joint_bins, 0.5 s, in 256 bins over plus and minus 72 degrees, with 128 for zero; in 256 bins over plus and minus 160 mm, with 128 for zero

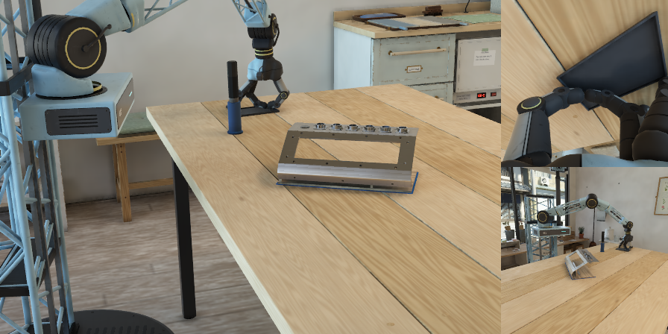R joints -43 67 26 63 -29 50 -91, 554 745 9, 4 11 -99, -95 31 -1, 0, tips 0 -13 158, 30 125 157, 0 10 160, -30 116 164. Torso joints 464. Camera 408 -1680 579, 3 95 -31, 100 -4 -3

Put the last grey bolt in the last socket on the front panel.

129 127 129 131 129 127 129 0 128 128 128 128 126 129 128 128 128 128 128 128 128
